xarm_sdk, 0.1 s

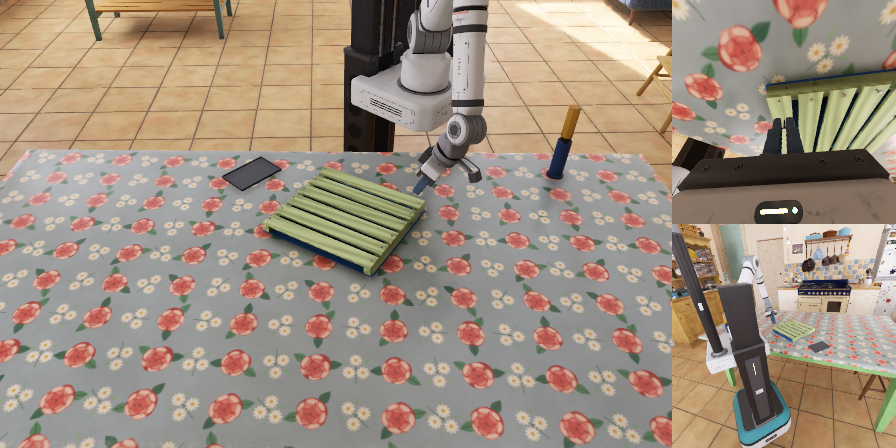R 319 -352 847, -42 -8 -90, 18 -98 1, 6. Base. Camera 957 -1316 1672, -54 55 -64, 72 69 0
arm.set_servo_cartesian([319.2, -351.6, 846.8, 179.7, 25.6, 10.1])
arm.set_gripper_position(47)
base.move(0.0, 0.0, 0.0)

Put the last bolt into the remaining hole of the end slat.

arm.set_servo_cartesian([328.6, -346.7, 840.5, 179.4, 26.0, 11.5])
arm.set_gripper_position(0)
base.move(0.1, -0.1, 0.0)
